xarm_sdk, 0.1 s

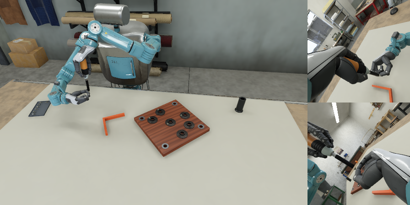R 596 -24 957, -56 81 16, 83 56 0, 0, tips 18 40 106, 19 54 107, 6 45 64. L 603 -20 1077, 11 3 -99, -91 41 -9, 20, tips 16 -22 125, 25 -60 126, 6 -56 125. Base. Camera 1351 481 1550, -76 -16 -63, -18 98 -3
right.set_servo_cartesian([596.3, -24.2, 956.8, 0.8, -80.8, -56.4])
right.set_gripper_position(0)
right.move_thumb(18.2, 40.1, 105.7)
right.move_index(18.9, 53.8, 107.4)
right.move_middle(6.2, 44.9, 64.0)
left.set_servo_cartesian([603.2, -20.1, 1076.7, -175.0, 4.2, -114.0])
left.set_gripper_position(181)
left.move_thumb(16.1, -22.2, 124.7)
left.move_index(24.7, -59.5, 126.4)
left.move_middle(6.3, -55.8, 125.4)
base.move(0.0, 0.0, 0.0)

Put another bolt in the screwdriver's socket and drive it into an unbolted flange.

right.set_servo_cartesian([596.1, -24.3, 956.9, 0.8, -80.8, -56.4])
right.set_gripper_position(5)
right.move_thumb(18.4, 43.1, 103.9)
right.move_index(20.0, 51.0, 106.3)
right.move_middle(6.2, 44.9, 64.1)
left.set_servo_cartesian([601.2, -20.5, 1076.2, -175.2, 4.2, -114.0])
left.set_gripper_position(48)
left.move_thumb(17.9, -37.2, 121.7)
left.move_index(22.3, -48.9, 122.6)
left.move_middle(6.7, -51.8, 124.1)
